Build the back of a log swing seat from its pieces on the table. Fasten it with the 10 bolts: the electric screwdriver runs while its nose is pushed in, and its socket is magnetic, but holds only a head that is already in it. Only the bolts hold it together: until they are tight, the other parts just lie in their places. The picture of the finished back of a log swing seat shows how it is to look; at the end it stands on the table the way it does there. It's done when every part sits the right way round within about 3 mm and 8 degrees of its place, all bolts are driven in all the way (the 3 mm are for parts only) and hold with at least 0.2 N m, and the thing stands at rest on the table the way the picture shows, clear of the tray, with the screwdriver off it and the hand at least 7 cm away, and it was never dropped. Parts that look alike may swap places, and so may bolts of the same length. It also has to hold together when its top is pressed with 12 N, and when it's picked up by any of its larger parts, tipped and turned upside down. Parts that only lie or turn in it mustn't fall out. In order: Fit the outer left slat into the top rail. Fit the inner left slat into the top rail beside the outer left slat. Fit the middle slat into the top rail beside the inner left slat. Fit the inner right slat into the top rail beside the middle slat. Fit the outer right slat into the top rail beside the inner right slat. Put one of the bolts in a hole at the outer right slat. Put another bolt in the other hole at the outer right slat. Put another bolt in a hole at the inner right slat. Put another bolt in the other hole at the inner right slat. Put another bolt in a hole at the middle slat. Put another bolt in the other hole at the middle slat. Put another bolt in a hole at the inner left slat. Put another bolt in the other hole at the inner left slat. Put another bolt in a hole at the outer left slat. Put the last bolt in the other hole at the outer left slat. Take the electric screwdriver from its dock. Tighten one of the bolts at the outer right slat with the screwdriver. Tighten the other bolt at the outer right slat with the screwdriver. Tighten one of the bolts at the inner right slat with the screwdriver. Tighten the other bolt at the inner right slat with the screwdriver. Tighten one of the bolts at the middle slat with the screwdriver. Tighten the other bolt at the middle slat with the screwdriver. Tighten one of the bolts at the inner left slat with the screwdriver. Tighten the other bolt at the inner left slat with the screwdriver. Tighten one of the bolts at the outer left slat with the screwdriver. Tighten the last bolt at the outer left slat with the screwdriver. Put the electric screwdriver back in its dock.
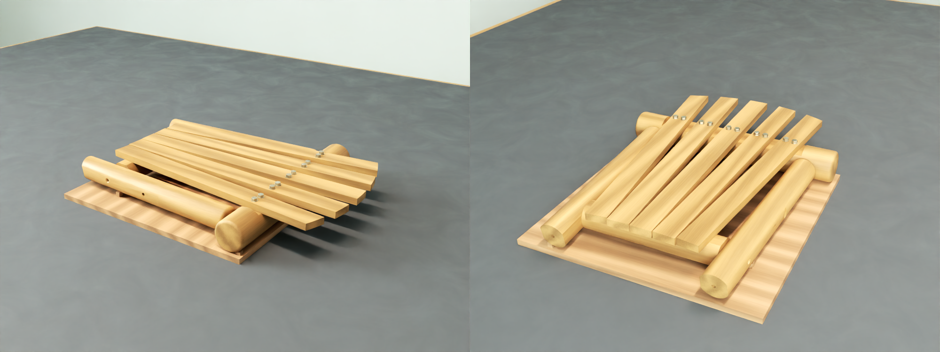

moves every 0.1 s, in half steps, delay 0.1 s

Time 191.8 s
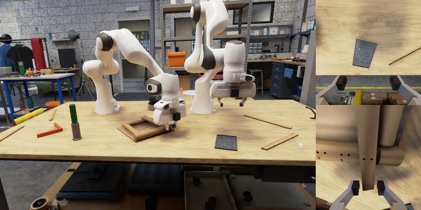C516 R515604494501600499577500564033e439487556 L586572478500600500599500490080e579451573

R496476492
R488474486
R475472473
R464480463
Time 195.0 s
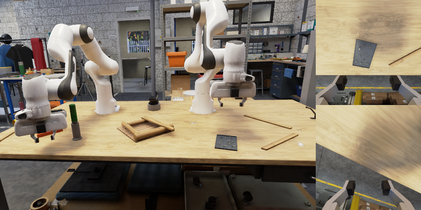C516 R368598456500600499591500542049e382479551 L586572478500600500599500490080e579451573

R394506529500510500500
R393506531500510500500
R397504534500510500500
R400504537500510500497
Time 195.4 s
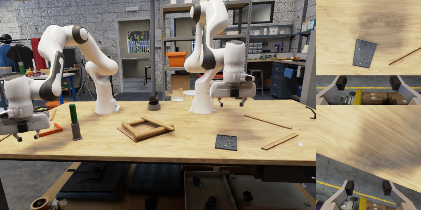C516 R345600463500600499594500535053e374480553 L586572478500600500599500490080e579451573

R398502543499510502500
R399502547499510502500
R406502551500512500500
R409504553500512500500
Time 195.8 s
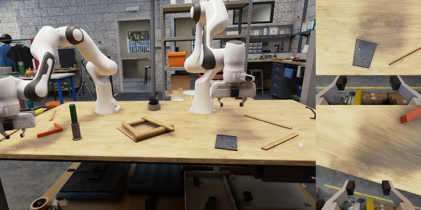C516 R323600472500600499596501528050e367480557 L586572478500600500599500490080e579451573

R412506558500512500500
R413508562500512500500
R416508570500512500500
R422508571500512500500
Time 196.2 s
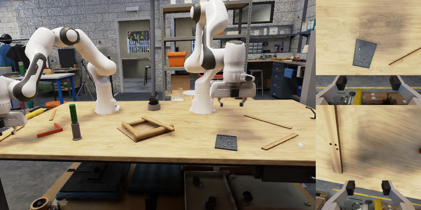C516 R304602485500600499598500519050e360480561 L586572478500600500599500490080e579451573

R428506573499512502500
R436504574499512502500
R451504568500510500500
R462502557500508500500
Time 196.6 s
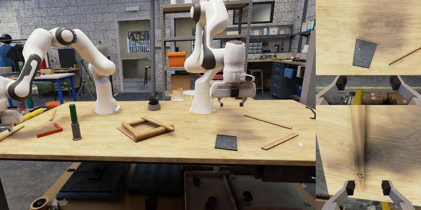C516 R289603501499600499599501510050e354480566 L586572478500600500599500490080e579451573

R474504540502506501500
R482502524502506501500
R492502510
hold
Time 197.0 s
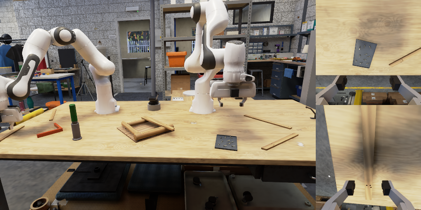C516 R284603509499600500600501506050e352479569 L586572478500600500599500490080e579451573

hold
L500500500
R500500500
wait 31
R501504498500500500497
R501508498500500500507
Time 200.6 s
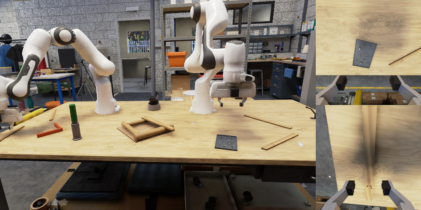C516 R284603509499600500600501506050e352479570 L586572478500600500599500490080e579451573

R501516496500500500490
R502524492500500500489
R502532492500500500487
R502532494
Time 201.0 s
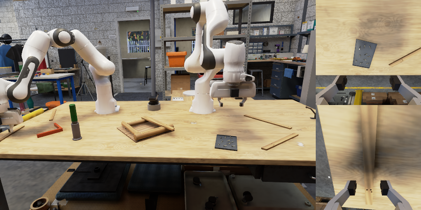C516 R285608508500600500600500505037e351481568 L586572478500600500599500490080e579451573

R501526496
R501518496
R501512498
R500508500
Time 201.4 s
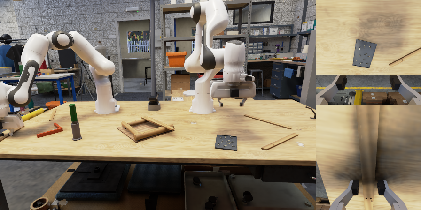C516 R285613507499600500600501505034e349485566 L586572478500600500599500490080e579451573

hold
hold
R500500500500500500466
hold
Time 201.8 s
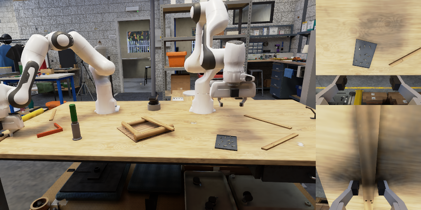C516 R285613507499600500600501505034e349485566 L586572478500600500599500490080e579451573

hold
hold
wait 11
R500498500 L497500501
R500494500 L489500503501496504500
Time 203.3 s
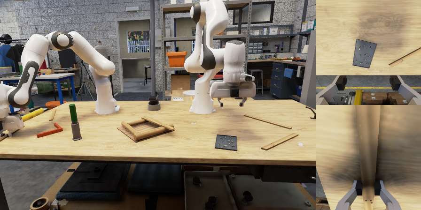C516 R285613507499600500600501505020e349485566 L586572478500600500599500490080e579451573

R500486500 L475500507503490511500
R503474503499502497500 L458500514505482518500
R508464507499504496500 L443502519505476523500
R518454516501508492500 L427502523509468530500
